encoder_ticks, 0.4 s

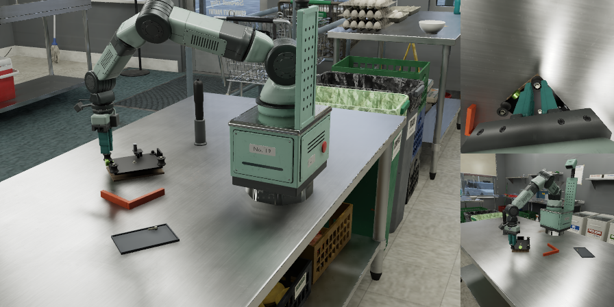R joints -28 67 -30 77 39 46 147, 571 77 71, 0 0 -100, 33 -94 0, 18. Camera -629 1469 713, 44 -83 -35, -88 -47 -2
1732,2806,1708,2925,2494,2577,3715,18

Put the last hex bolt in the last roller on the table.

1730,2796,1705,2928,2490,2584,3716,18
